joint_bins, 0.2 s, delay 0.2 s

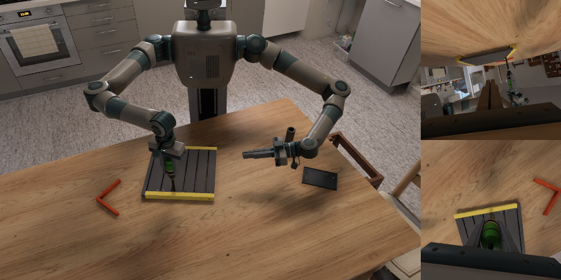R joints 92 25 -86 86 -89 95 -98, 663 -108 159, -1 0 -100, -34 -94 0, 37. L joints 58 63 -72 98 -25 56 84, 552 192 142, -2 -98 -21, 100 -4 6, 2. Torso joints 617. Base. Camera 1431 92 1114, -70 -4 -71, -4 100 -2

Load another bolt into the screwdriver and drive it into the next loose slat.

128 128 128 128 128 128 128 53 127 128 128 128 129 128 128 0 128 128 128 128
